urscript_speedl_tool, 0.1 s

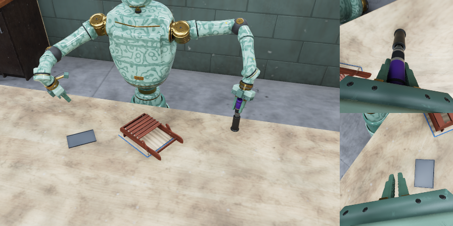R -549 1022 1328, 34 91 26, 60 0 -80, 9. L 352 1061 1284, -24 94 -26, 73 0 -68, 31. Base. Camera 1214, 0 65 76, 100 0 0

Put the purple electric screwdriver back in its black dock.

speedl(in_tool([0.000, 0.000, 0.000, 0.00, 0.00, 0.00]), a=5) # right
rq_move(232) # right
speedl(in_tool([0.011, -0.001, 0.022, 0.00, 0.00, 0.00]), a=5) # left
rq_move(254) # left
set_base([0.000, 0.000, 0.00])
